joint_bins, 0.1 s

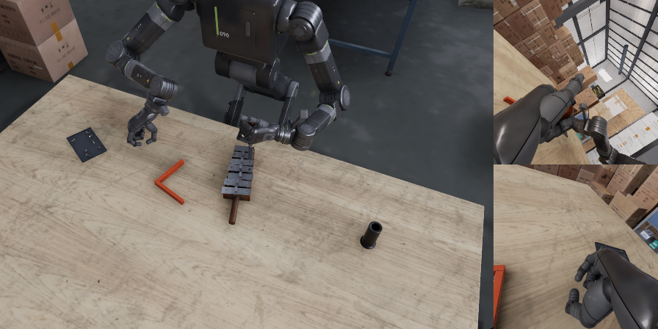R joints 44 37 -62 116 14 -104 109, 460 -180 61, 17 12 -98, 67 -75 2, 5, tips 18 32 106, 18 61 108, 6 43 74, -10 40 66, -21 40 59. L joints -6 27 3 115 124 -56 12, 349 132 235, -24 -95 21, -97 23 -10, 0, tips 67 -95 79, 22 -32 70, 5 -30 61, -11 -29 58, -29 -50 72. Torso joints 282. Base. Camera 1167 517 1083, -58 -25 -77, -40 91 1

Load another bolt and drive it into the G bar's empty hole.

128 134 132 120 131 134 122 13 128 128 128 128 128 128 128 128 128 128 128 128 128 128 128 128 128 128 128 128 128 128 0 128 128 128 128 128 128 128 128 128 128 128 128 128 128 128 128 128 128 128
